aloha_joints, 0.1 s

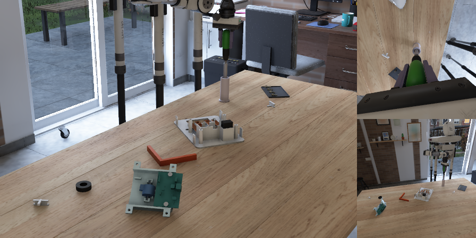R joints 104 100 -77 138 106 -91 110, 502 -172 252, 0 0 -100, -96 -26 0, 34. Torso joints 669. Base. Camera 1671 -1985 779, -57 73 -37, 79 62 0
[1.815, 1.739, -1.344, 2.405, 1.850, -1.592, 1.918, 0.31, 0.669, 0.000, 0.000, 0.000]

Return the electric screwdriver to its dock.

[1.813, 1.719, -1.389, 2.417, 1.804, -1.575, 1.924, 0.22, 0.669, 0.000, 0.000, 0.000]
